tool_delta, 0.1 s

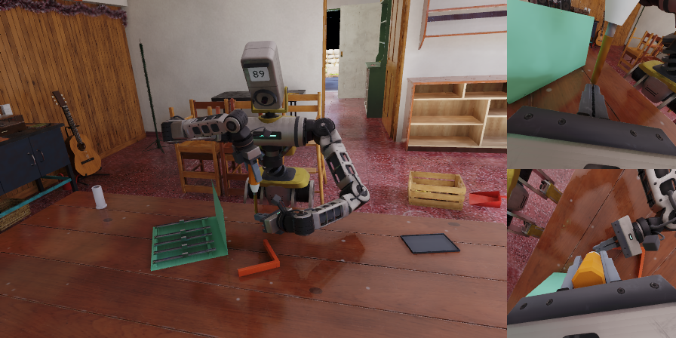R -21 429 1014, 23 97 12, 51 -1 -86, 33. L -18 581 1001, -66 25 71, 73 0 68, 2. Base. Camera 1417, -2 37 93, 100 6 0

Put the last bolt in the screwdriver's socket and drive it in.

R499500505500500500490 L502500500500501500498
